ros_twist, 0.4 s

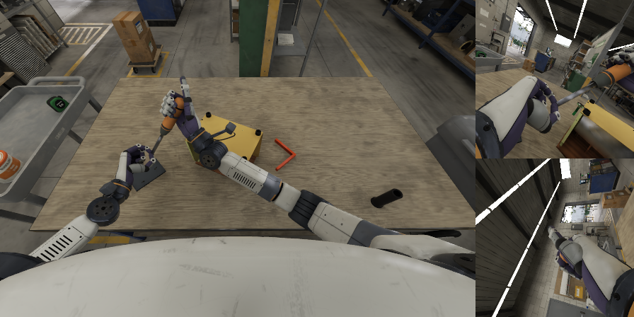R 497 208 428, -7 67 74, 99 15 -4, 0, tips 67 94 79, 21 37 73, 5 32 67, -11 29 65, -28 41 73. L 454 292 221, 67 -66 -34, -74 -60 -31, 0, tips 17 -41 106, 19 -54 108, 7 -45 63, -10 -43 56, -22 -42 51. Base. Head 0 58. Camera 120 1 717, 53 0 -85, 0 -100 0

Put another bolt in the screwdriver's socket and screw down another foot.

right_twist: {linear: {x: 0.000, y: 0.000, z: 0.000}, angular: {x: 0.00, y: 0.00, z: 0.00}}
right_gripper: {position: 0.000}
right_thumb: {thumb_x: 0.000, thumb_y: 0.000, thumb_z: 0.000}
right_index: {index_x: 0.000, index_y: 0.000, index_z: 0.000}
right_middle: {middle_x: 0.000, middle_y: 0.000, middle_z: 0.000}
right_ring: {ring_x: 0.000, ring_y: 0.000, ring_z: 0.000}
right_little: {little_x: 0.000, little_y: 0.000, little_z: 0.000}
left_twist: {linear: {x: 0.002, y: 0.006, z: 0.003}, angular: {x: 0.18, y: -0.42, z: 0.51}}
left_gripper: {position: 0.000}
left_thumb: {thumb_x: 0.000, thumb_y: 0.000, thumb_z: 0.000}
left_index: {index_x: 0.000, index_y: 0.000, index_z: 0.000}
left_middle: {middle_x: 0.000, middle_y: 0.000, middle_z: 0.000}
left_ring: {ring_x: 0.000, ring_y: 0.000, ring_z: 0.000}
left_little: {little_x: 0.000, little_y: 0.000, little_z: 0.000}
cmd_vel: {linear: {x: 0.000, y: 0.000}, angular: {z: 0.000}}
head: {pan: 0.00, tilt: 0.00}
